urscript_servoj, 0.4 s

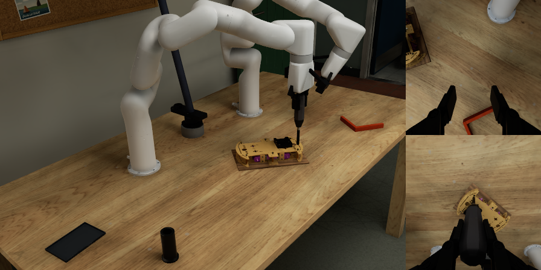R joints 34 22 11 87 -3 71 47, 488 66 241, -1 1 -100, -4 -100 -1, 33. L joints 75 16 -94 122 19 87 1, 401 381 190, -39 -22 -89, -49 87 0, 60. Camera 1227 -1187 815, -63 64 -44, 73 68 -6
servoj([0.5929, 0.3785, 0.1840, 1.5172, -0.0559, 1.2468, 0.8220]) # right
rq_move(161) # right
servoj([1.3110, 0.2803, -1.6343, 2.1304, 0.3378, 1.5199, 0.0222]) # left
rq_move(84) # left

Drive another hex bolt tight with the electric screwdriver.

servoj([0.5923, 0.3839, 0.1828, 1.5372, -0.0585, 1.2206, 0.8222]) # right
rq_move(255) # right
servoj([1.3114, 0.2799, -1.6352, 2.1305, 0.3379, 1.5202, 0.0219]) # left
